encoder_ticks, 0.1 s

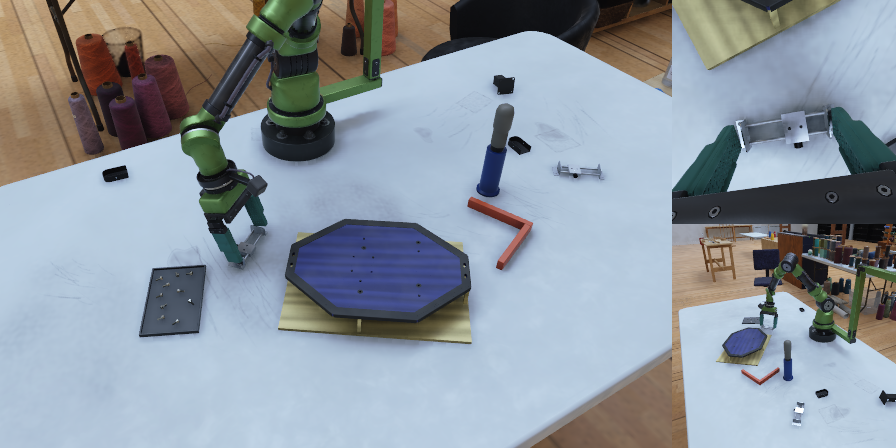R joints 9 38 -51 120 41 62 26, 268 -243 27, 20 17 -96, 64 -77 0, 91. Camera 1015 -469 768, -64 36 -68, 49 87 -1
2150,2476,1471,3414,2520,2759,2339,91

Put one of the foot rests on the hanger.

2156,2489,1482,3415,2540,2749,2331,91
